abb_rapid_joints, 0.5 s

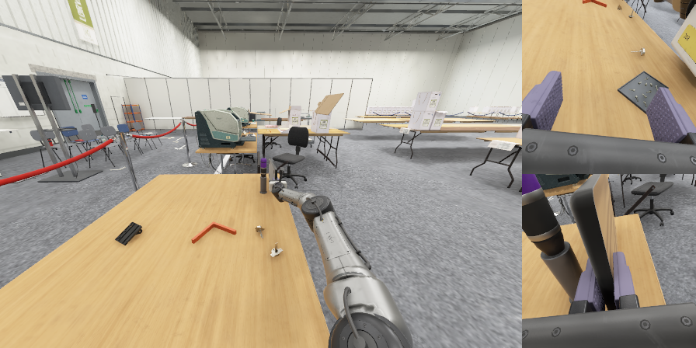R joints 56 91 -84 36 -10 -22 -53, 253 -1058 861, 25 -97 -6, -97 -25 0, 13. L joints 7 56 11 115 141 -78 125, 381 319 893, 0 -100 -9, -100 0 7, 94. Torso joints 104. Base. Head -80 22. Camera 176 -91 1292, 16 -92 -37, -99 -17 0
T_ROB_R: MoveAbsJ [56.0,90.5,-84.4,36.5,-10.2,-22.1,-53.2], vmax, fine, tool0;
T_ROB_R: g_MoveTo 12.8;
T_ROB_L: MoveAbsJ [6.7,56.0,11.4,114.8,141.2,-78.4,124.8], vmax, fine, tool0;
T_ROB_L: g_MoveTo 94.0;
Set_torso [104.2];
Set_base [0.0,0.0,0.0];
Set_head [-80.2,21.8];

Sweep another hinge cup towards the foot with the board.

T_ROB_R: MoveAbsJ [57.1,84.3,-83.0,23.3,-17.7,-16.1,-48.0], vmax, fine, tool0;
T_ROB_R: g_MoveTo 0.3;
T_ROB_L: MoveAbsJ [6.7,56.0,11.3,114.9,141.1,-78.3,124.8], vmax, fine, tool0;
Set_base [0.1,0.0,0.0];
Set_head [-80.2,21.9];
